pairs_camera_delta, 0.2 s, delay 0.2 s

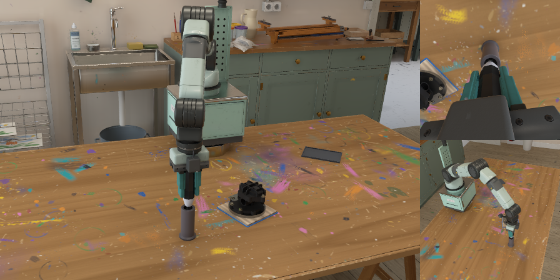R -58 137 1282, -3 92 39, -94 10 -32, 30. Camera 775, 4 -92 -39

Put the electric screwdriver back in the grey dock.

position x=+0 y=+12 z=+5 rotation rx=-0.1 ry=+0.0 rz=+0.0 grip=-30
